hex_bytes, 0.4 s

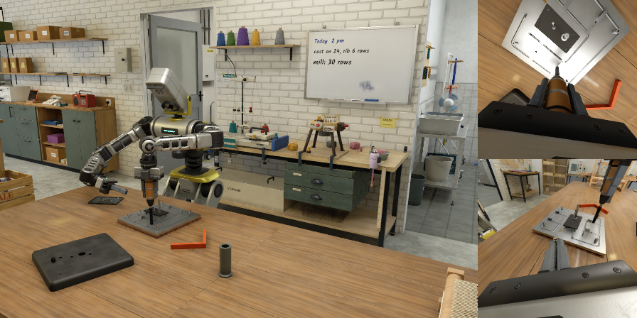R -536 574 1710, 92 30 -26, -17 -29 -94, 3. L -362 515 1494, 0 100 0, 98 0 -20, 36. Base. Camera 666, 0 24 97, 100 0 0

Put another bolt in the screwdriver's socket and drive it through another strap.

8348EB8AE5CA8D4A97FFF800800800800800800FFF800800800
